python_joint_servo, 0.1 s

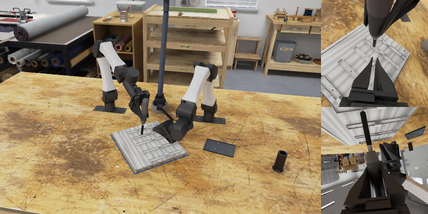R joints 45 -14 131 1 89 0, 338 -20 148, 61 63 -47, -71 70 0, 31. L joints 19 24 104 53 40 89, 344 35 90, -26 -72 -64, -94 34 0, 10. Camera 1373 222 798, -86 -14 -49, -17 99 2
right.servo_j([0.783, -0.249, 2.293, 0.022, 1.557, -0.003])
right.gripper.move(0.031)
left.servo_j([0.332, 0.428, 1.815, 0.918, 0.700, 1.546])
left.gripper.move(0.010)

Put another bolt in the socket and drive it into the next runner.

right.servo_j([0.784, -0.248, 2.300, 0.013, 1.557, -0.003])
right.gripper.move(0.027)
